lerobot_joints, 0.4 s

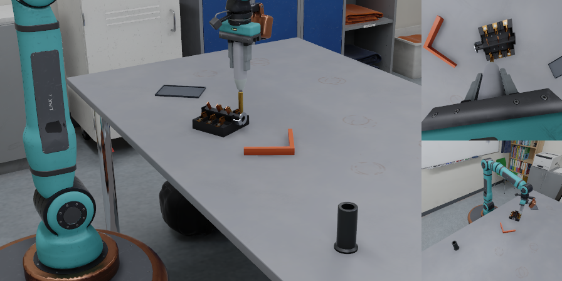R joints 34 -5 107 0 78 -24, 510 -300 178, 0 1 -100, 16 99 1, 37. Base. Camera -1161 -1178 764, 79 47 -40, 49 -87 -3
{"j1.pos": 33.7, "j2.pos": -5.0, "j3.pos": 107.4, "j4.pos": -0.1, "j5.pos": 77.6, "j6.pos": -24.2, "grip.pos": 34, "forward.pos": 0.0, "left.pos": 0.0, "turn_left.pos": 0.0}

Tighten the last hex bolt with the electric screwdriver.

{"j1.pos": 33.7, "j2.pos": -4.9, "j3.pos": 108.3, "j4.pos": 0.0, "j5.pos": 76.8, "j6.pos": -24.2, "grip.pos": 0, "forward.pos": 0.0, "left.pos": 0.0, "turn_left.pos": 0.0}
